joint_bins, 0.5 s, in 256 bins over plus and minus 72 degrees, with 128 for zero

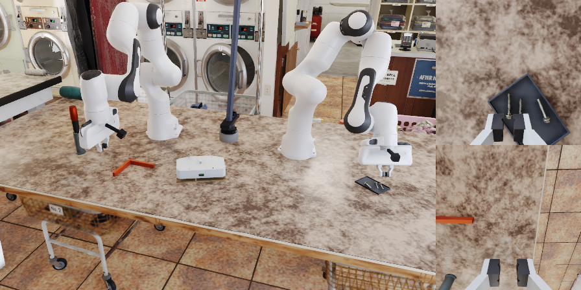R joints 1 12 3 124 -1 44 -84, 620 -320 202, 0 0 -100, 100 -2 0, 17. L joints 52 -30 -127 160 -5 -10 -60, 268 727 69, 44 12 -89, 26 -97 0, 10. Camera 1659 476 808, -85 -28 -44, -31 95 0

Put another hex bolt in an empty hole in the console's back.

128 128 128 128 128 128 128 53 131 126 125 127 128 127 127 31
